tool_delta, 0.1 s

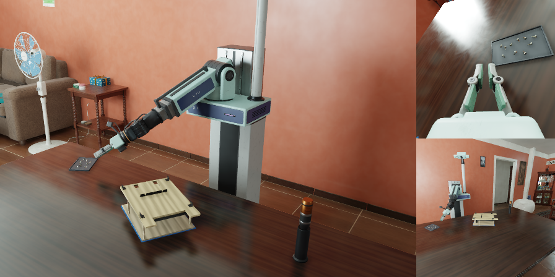R -490 710 1682, -83 52 -22, 1 40 92, 10. Base. Camera 792, 1 35 94, 100 -3 0

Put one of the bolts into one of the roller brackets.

R514542515503508477500 B500500500
